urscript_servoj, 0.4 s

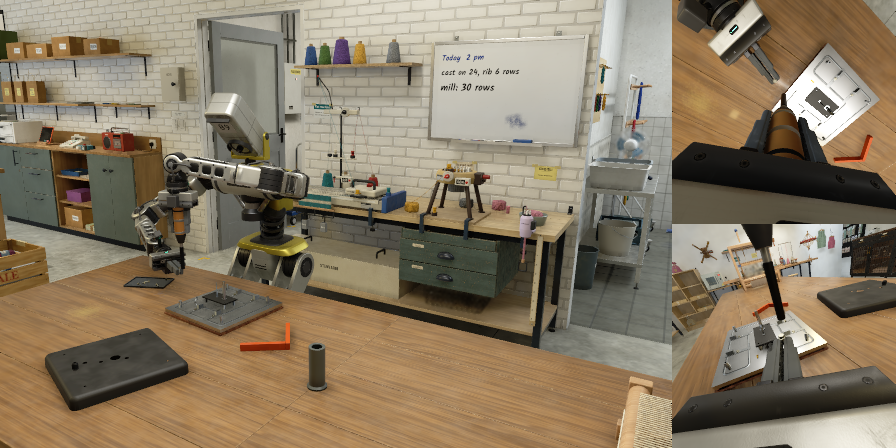R joints 49 39 -78 101 -32 8 -93, 456 42 99, 34 93 -14, 94 -34 1, 3. L joints 104 24 -87 85 101 -100 83, 473 84 250, 0 1 -100, -36 93 1, 35. Torso joints 349. Base. Camera 1592 1381 666, -82 -52 -24, -54 84 0
servoj([0.8473, 0.6722, -1.3658, 1.7593, -0.5630, 0.1465, -1.6311]) # right
rq_move(249) # right
servoj([1.8066, 0.4145, -1.5239, 1.4770, 1.7694, -1.7376, 1.4511]) # left
rq_move(173) # left
set_torso([0.349])
set_base([0.000, 0.000, 0.0000])

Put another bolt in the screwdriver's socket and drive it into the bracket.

servoj([0.8458, 0.6719, -1.3647, 1.7589, -0.5634, 0.1471, -1.6322]) # right
rq_move(254) # right
servoj([1.8399, 0.3373, -1.4902, 1.4663, 1.8073, -1.7674, 1.5301]) # left
rq_move(255) # left
set_base([0.000, 0.000, -0.0002])
